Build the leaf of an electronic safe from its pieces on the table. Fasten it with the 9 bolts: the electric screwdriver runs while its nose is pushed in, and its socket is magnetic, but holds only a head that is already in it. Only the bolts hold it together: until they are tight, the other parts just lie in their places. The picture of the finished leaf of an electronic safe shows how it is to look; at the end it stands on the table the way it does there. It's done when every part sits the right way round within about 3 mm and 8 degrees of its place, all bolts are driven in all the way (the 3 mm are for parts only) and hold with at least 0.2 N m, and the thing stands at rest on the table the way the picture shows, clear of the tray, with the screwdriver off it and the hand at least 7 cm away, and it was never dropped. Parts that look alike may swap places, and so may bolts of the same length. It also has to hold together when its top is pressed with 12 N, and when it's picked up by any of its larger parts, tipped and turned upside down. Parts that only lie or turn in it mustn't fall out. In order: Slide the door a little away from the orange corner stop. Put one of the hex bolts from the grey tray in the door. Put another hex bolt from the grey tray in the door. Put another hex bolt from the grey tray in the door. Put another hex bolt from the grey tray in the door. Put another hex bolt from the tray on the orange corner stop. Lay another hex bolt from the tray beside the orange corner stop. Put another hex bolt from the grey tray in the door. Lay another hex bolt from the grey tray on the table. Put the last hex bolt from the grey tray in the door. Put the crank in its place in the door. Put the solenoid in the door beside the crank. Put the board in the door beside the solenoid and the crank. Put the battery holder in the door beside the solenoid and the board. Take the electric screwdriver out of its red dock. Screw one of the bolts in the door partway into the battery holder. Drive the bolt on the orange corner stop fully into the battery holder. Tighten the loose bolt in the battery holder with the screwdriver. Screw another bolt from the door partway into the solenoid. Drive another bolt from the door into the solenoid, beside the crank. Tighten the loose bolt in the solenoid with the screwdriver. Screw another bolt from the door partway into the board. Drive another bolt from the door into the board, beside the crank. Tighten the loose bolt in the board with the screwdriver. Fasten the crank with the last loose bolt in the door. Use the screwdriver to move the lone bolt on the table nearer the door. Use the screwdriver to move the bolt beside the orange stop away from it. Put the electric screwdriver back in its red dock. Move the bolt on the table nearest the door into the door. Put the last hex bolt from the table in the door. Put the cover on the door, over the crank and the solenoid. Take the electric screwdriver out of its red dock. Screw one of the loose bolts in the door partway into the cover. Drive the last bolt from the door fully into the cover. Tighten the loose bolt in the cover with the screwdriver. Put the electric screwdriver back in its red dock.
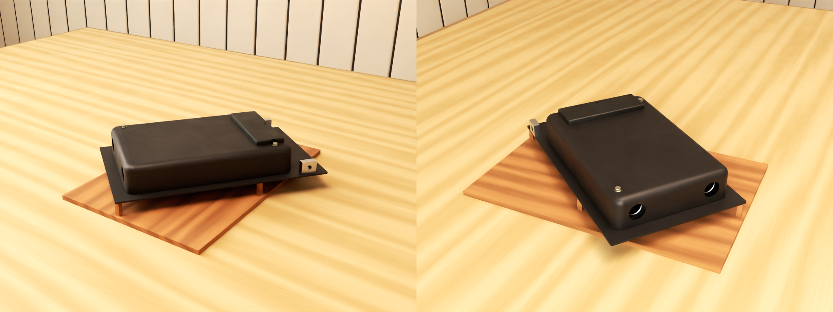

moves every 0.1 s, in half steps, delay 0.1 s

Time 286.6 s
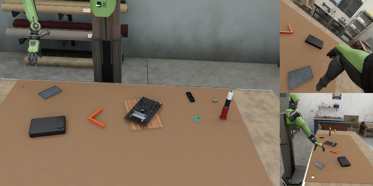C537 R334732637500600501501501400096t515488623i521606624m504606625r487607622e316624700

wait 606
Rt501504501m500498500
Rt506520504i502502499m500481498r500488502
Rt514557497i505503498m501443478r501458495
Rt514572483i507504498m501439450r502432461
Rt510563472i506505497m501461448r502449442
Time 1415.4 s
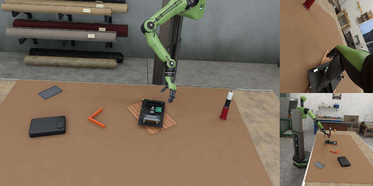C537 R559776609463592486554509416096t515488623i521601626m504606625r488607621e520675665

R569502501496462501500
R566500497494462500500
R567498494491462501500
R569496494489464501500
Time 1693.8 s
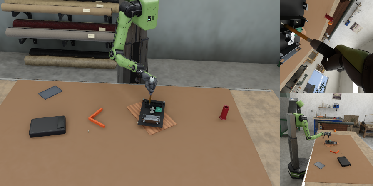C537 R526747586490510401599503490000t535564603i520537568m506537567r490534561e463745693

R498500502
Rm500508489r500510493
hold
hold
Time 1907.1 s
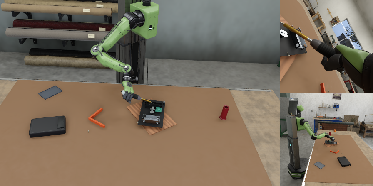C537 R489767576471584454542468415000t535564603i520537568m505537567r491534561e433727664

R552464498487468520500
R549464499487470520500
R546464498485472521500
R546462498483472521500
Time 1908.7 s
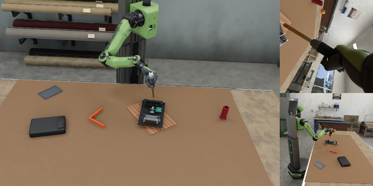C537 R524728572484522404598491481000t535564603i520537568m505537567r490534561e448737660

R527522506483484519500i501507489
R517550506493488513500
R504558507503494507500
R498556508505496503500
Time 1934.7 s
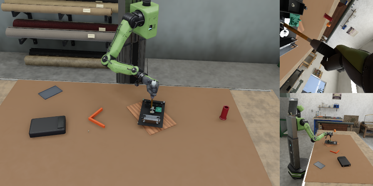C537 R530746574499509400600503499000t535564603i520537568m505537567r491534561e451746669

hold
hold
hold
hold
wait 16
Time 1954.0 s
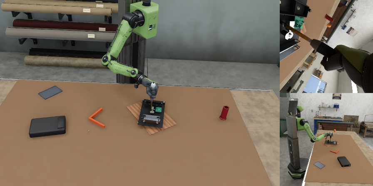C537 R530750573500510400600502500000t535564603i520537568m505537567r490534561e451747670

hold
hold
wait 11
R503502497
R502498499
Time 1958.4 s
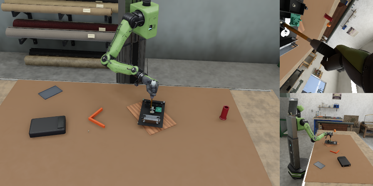C537 R530746574499509400600503500000t535564603i520537568m505537567r491534561e450745668

hold
hold
Rr498509492
hold
hold
hold
hold
Rr500510493
hold
hold
hold
Rm500508489
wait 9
Rm500509490
hold
hold
Ri501507490
hold
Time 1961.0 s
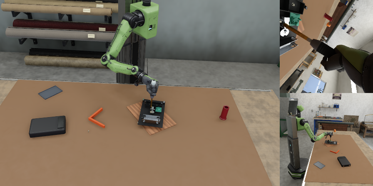C537 R530745574499509400600503499000t535564603i520537568m505537567r490534561e450745668

hold
hold
hold
hold
hold
hold
hold
hold
hold
hold
hold
hold
hold
hold
hold
hold
hold
Ri501507489
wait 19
Rr499509493
hold
hold
hold
hold
hold
hold
hold
hold
hold
hold
hold
hold
hold
hold
hold
R499496504
R499488504e498486501
R499474504e498472501
R500460502e498460501
R499450504e498452500
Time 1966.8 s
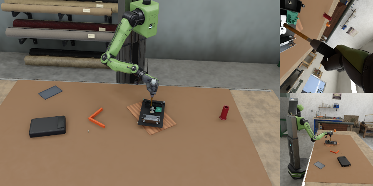C537 R530742574499509400600503500000t535564603i520537568m505537567r490534561e450742668

R500440502e496440499
R498434501e498432501
R498430501e498424501
R499428504e501418506
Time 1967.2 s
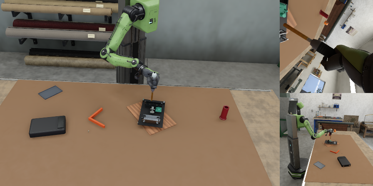C537 R529729574499509400600503499000t535564603i520537568m505537567r490534561e450732668

R501426504e504414509
R501430502e507414512
R500438500e511414515
R500448500e512420519
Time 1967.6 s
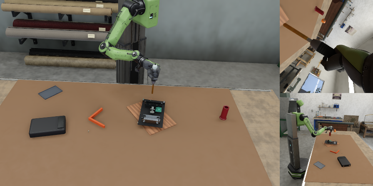C537 R529713574499508400600502499000t535564603i520537568m505537567r490534561e448717666

R502458500e514428520
R501472502m501508490e513442522
R501484502e512456519
Re509472514
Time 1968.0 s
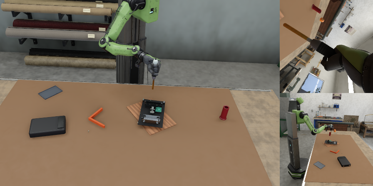C537 R529707574499508400600502499000t535564603i520537568m506537567r490534561e449710666

hold
hold
hold
hold
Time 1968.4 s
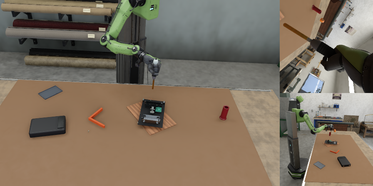C537 R530707574499509400600503499000t535564603i520537568m506537567r490534561e450707668

hold
R501498504m500509490 B500500503
R509500506500498500500 B500500511
R524500512499498498500 B500500524
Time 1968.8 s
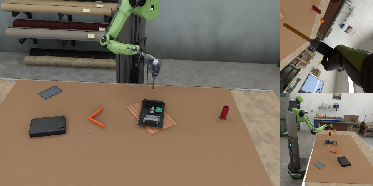C537 R531707574500509400600503500000t535564603i520537568m506537568r490534561e450707668

R543502519497498497500 B500500537
R559502526495498497500 B500500548
R564504530497498497500 B500500558
R562502529499500497500 B500500566
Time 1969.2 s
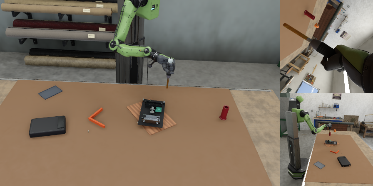C537 R560708582512505401599501512000t535564603i520537568m506537568r490534561e467714667

R553500529499500497500 B500500573
R544500528m499508489 B500500578
R535500524 B500500581
R523500520 B500500582
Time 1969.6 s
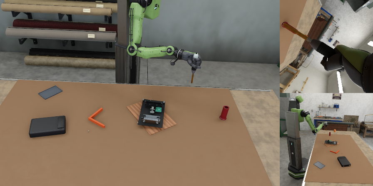C537 R605708604533504406594500533000t535564603i520537568m505537567r490534561e498720669

R510500514 B500500580
R498500506m500509490 B500500577
R487500497r500509492 B500500571
R477498486 B500500564
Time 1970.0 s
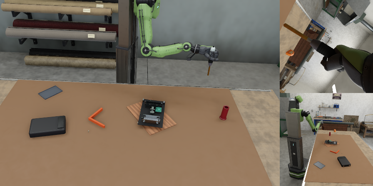C537 R641708634556504417583500556000t535564603i520537568m505537567r491535562e524721673

R470498474 B500500555
R466498464501500502500m500509491 B500500544
R461498454503500503500 B500500533
R460496447502500503500 B500500521
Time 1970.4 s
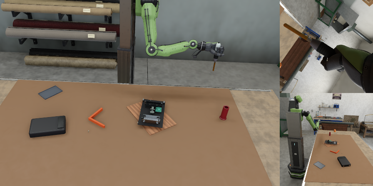C537 R650708646565504425576500566000t535564603i520537568m505537567r491535562e529719669

R461494442502500506500r499509491
R465494444503502508500m501509491
R474494455503502508500
R483496473
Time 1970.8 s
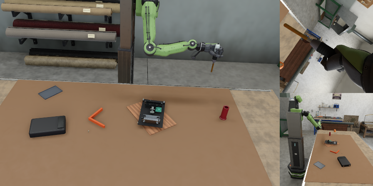C537 R646707638567508426574502567000t535564603i520537568m506537567r491534562e525710656

R492498489
hold
R498500501501502502500
Ri501508490
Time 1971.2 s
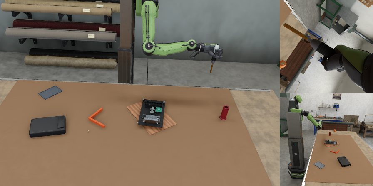C537 R645707635566509426574503567000t535564603i520537568m506537567r491534562e522707652

hold
R497498502m500509492
R498498501
E498500
Rm499509491 E483502
E455505
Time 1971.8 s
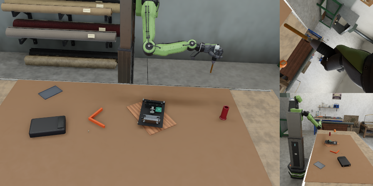C537 R645707635566509425575503566000t535564603i520537568m505537567r491535562e523707652

E420508
E389511
Rm500509491 E369513
E364513
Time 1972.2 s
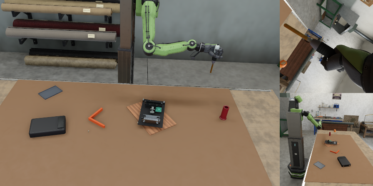C537 R645707635566509425575503566000t535564603i520537568m505537567r491535562e523707652

E374512
Rr499509490 E400510
E436506
hold
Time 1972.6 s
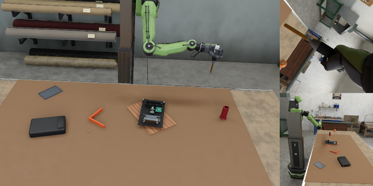C537 R645707635566509425575503566000t535564603i520537568m505537567r491534561e523707652

hold
Rm501509491
hold
hold
Rr499509491
hold
Rm500509491
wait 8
Rm499509491
hold
hold
Ri502508491
hold
hold
Rm500509491
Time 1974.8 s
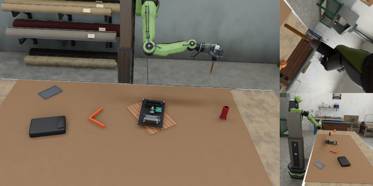C537 R645707635566509425575503566000t535564603i520538568m505537567r490534561e523707652

hold
hold
hold
Rm501509491
Ri501507490
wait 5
Ri500508490m500509491
hold
hold
hold
Rm499509492
hold
hold
Ri501507490m500509491r500509491
R496502502500500502500
R486516503494498508500
R470536506487498515500
R454552508481496523500i502507490
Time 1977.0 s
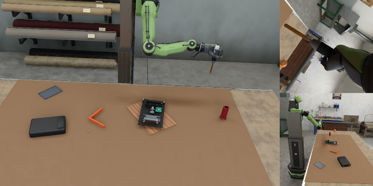C537 R644709635566508425574507566000t535564603i520537568m505537567r491534561e520707652

R441560509477494527500
R437562511475490527500r499509491
R435562511475490527500
R435560513476490529500m501509491
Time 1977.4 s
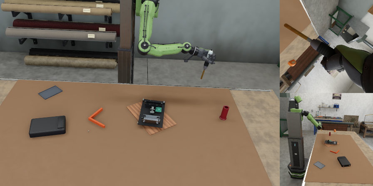C537 R634720636567507427569528566000t535564603i520537568m505537567r491534561e513705651

R435558515476490529500
R433554518476488529500i501507490
R433552520477486527500m500509491
R431550520477486527500
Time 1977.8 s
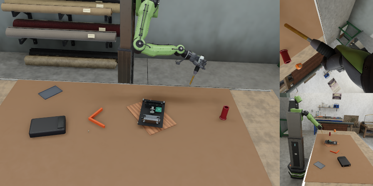C537 R621733639572507431557552564000t535564603i520537568m506537567r491534561e503702650

R429548520478484529500
R427546522478484529500e456470492
R427544522479482527500i500507490
R425538522479482527500
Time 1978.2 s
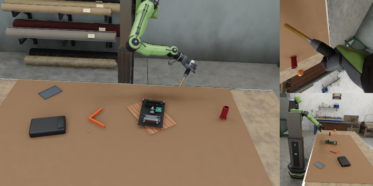C537 R608743644577510437538572559000t535564603i520537568m506537567r491534561e494698648

R423538522481480527500
R425532522481480527500
R427532522483480527500
R425530524483478525500m499509491
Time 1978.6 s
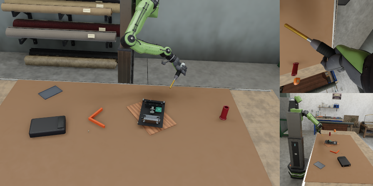C537 R593751648583516447516585550000t535564603i520538568m506537567r491534561e487692648

R423526524483476525500
R423522526483476527500i501507490r499509491
R421520526485476527500
R418518528487474527500m500509491
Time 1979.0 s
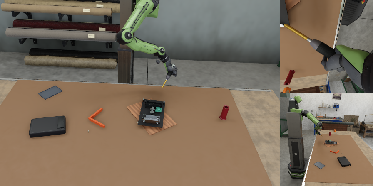C537 R578758654587525458493592540000t535564603i520537568m505537567r491534561e480685647

R420514528489474525500
R421522524489472523500
R423534518487472517500
R438560505490478503500
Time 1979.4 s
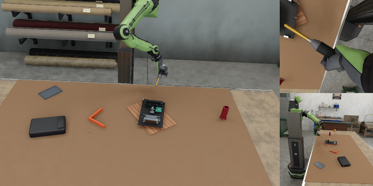C537 R560763660589538474469591526000t535564603i520537568m505537567r490534561e473677647

R456582496493486490500m501509491
R474584499495492482500
R488572507495496480500
R495556514497498484500
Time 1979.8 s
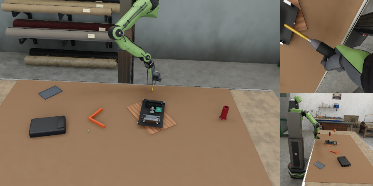C537 R552777660593530481473594518000t535564603i520537568m506537567r490534561e465687661

R495542516499500488500
R495524512498500494500
Ri502507490
hold
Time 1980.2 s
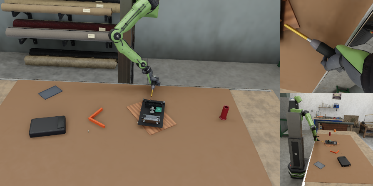C537 R552787663596520481483597517000t535564603i520537568m506537567r490534561e464697674

hold
Ri501507490
Rm499509492
hold
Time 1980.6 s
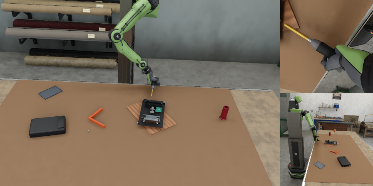C537 R552787663596520481483597517000t535564603i520537568m506537567r491534561e463697674

hold
hold
hold
hold
hold
Rm500509491
hold
Ri500507490
hold
hold
hold
Ri501507490
Rm501509492
hold
hold
hold
hold
hold
Rm500509491
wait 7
Ri502507490m499509491
hold
hold
hold
hold
Ri501507490
Rm500509492
hold
hold
hold
hold
hold
Ri500507490m501509491
hold
hold
hold
hold
hold
hold
Rm500509492
hold
Ri501507489
hold
hold
hold
Rm499509491
hold
hold
hold
